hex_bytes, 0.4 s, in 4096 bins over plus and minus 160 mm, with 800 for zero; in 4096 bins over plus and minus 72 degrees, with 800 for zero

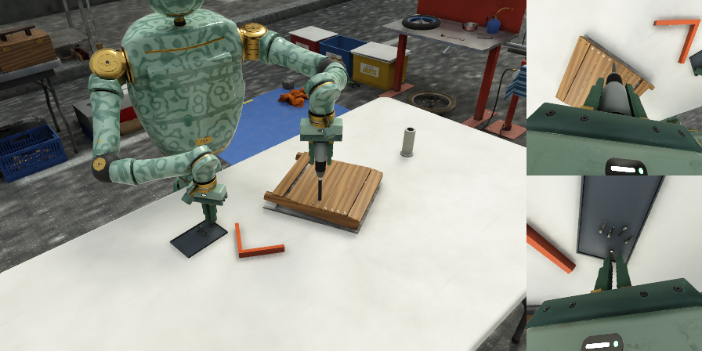R -214 866 1037, 0 100 0, -96 0 29, 9. L 121 668 1030, 0 100 0, -99 0 11, 36. Base. Camera 893, -3 57 82, 100 6 0

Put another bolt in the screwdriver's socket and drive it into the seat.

8157F986B7FD7FD800E4E7F17E487B800800800C2B800800800
